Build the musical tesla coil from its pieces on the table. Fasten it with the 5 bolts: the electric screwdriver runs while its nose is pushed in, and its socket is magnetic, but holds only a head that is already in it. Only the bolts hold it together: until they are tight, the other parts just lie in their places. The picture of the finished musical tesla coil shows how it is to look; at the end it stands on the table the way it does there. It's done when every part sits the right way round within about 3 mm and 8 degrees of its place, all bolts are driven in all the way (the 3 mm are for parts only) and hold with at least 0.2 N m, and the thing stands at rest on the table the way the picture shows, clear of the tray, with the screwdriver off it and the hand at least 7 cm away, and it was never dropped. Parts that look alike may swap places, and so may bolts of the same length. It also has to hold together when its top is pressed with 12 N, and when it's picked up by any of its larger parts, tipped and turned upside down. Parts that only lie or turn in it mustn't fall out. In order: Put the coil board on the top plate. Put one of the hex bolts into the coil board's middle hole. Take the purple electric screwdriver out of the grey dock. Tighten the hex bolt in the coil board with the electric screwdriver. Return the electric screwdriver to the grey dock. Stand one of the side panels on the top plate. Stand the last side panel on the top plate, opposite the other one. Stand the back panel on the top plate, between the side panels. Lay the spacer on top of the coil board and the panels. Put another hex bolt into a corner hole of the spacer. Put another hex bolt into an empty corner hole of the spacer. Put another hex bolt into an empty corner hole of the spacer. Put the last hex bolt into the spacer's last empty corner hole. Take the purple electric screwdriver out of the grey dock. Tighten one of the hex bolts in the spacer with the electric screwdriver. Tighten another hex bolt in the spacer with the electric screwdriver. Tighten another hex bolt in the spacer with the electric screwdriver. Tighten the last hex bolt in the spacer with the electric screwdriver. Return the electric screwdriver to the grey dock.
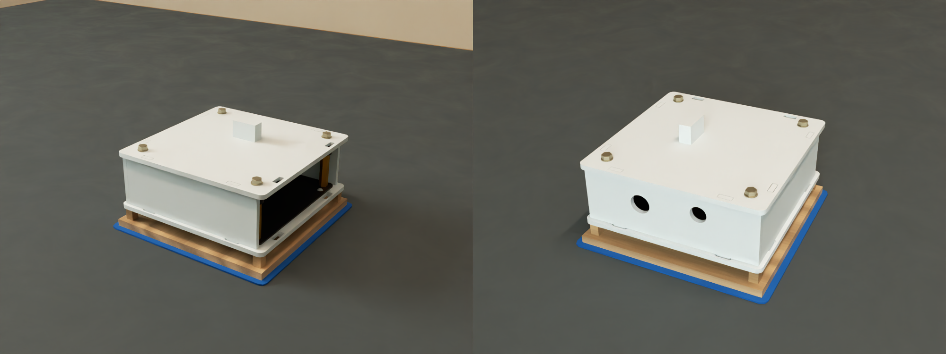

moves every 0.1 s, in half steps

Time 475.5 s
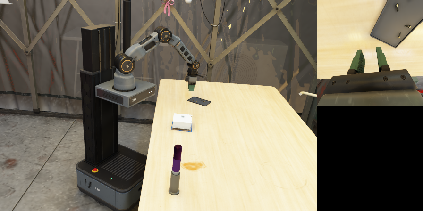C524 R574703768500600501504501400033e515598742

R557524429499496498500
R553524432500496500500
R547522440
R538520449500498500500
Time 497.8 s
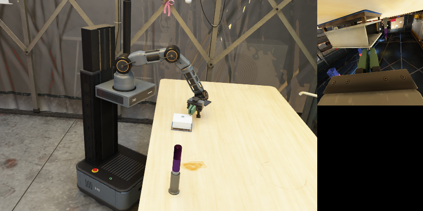C524 R560695659457518412590500456006e530619709

R500502500
R501502502
R501502502
hold
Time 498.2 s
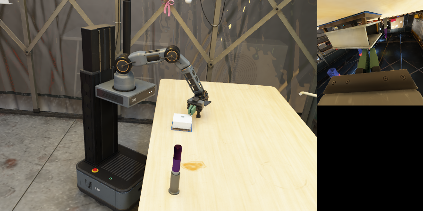C524 R560696659457518412590500456006e530620709

R500502500
hold
hold
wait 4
R500502500
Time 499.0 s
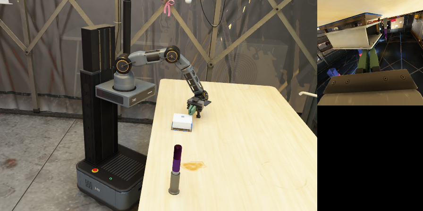C524 R560696659457518412590500456006e530620709

R500504500
R500506500
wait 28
R500502500500500500515
R500502500500500500506
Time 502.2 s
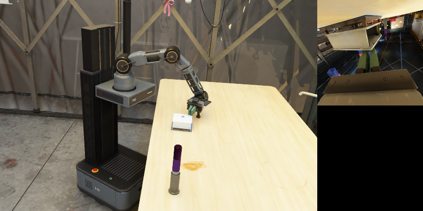C524 R560697659457518412590500456006e531621709

hold
hold
hold
R500492500
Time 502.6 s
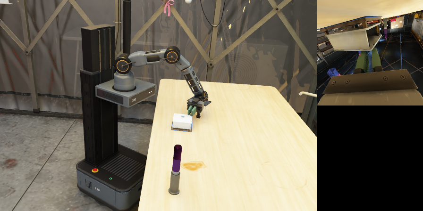C524 R560697659457518412590500456012e531621709

R500484500
R500480500
R500482500
R500484500
